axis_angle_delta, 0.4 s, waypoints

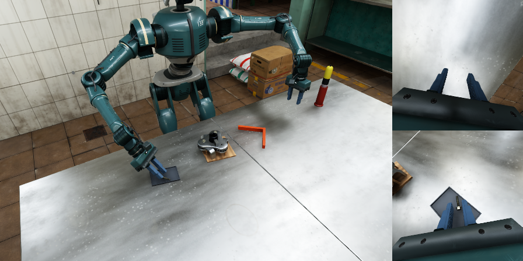R 579 -342 33, 48 47 -74, 70 -72 0, 21. L 458 422 91, 0 1 -100, -98 -19 0, 46. Base. Camera 1295 -501 806, -72 32 -62, 43 90 -3

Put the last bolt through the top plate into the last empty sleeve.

right position: 0.2 0.2 -1.1; rotation: -0.56 -0.43 -0.71 0.1
left position: 0.0 0.0 0.0; rotation: 0.73 -0.68 0.03 0.1
